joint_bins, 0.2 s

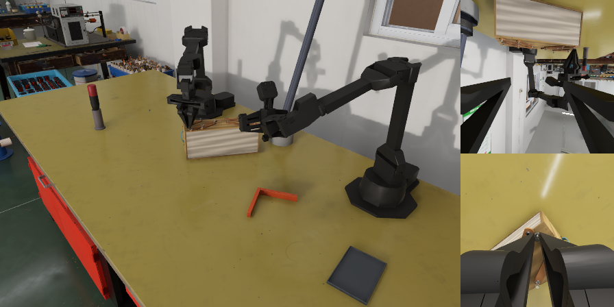R joints 46 20 78 1 81 -159, 376 -135 144, 0 2 -100, 43 -90 -2, 6. L joints 28 5 110 79 74 -113, 315 114 237, -29 -91 -28, 95 -31 2, 66. Camera 1002 781 664, -58 -64 -50, -74 67 1

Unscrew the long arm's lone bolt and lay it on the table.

128 128 128 128 129 128 0 128 128 128 128 128 128 255
